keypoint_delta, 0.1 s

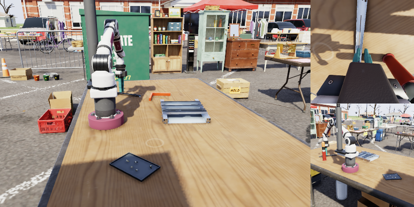R -231 419 1529, 0 100 0, -40 -1 -92, 11. Camera 455, 0 32 95, 100 0 0

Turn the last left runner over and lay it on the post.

R499508501499500499499500499
